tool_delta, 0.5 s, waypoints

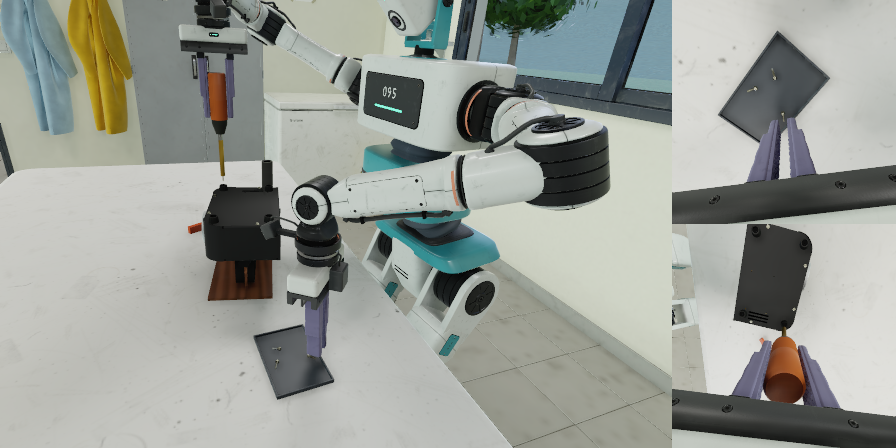R -247 148 887, 0 100 0, -97 0 -24, 36. L -3 460 522, 3 100 -1, 31 0 95, 11. Base. Camera 1257, 3 41 91, 100 -6 0

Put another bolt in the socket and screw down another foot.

R503499501500500500464 L506500505500500494500 B500500500
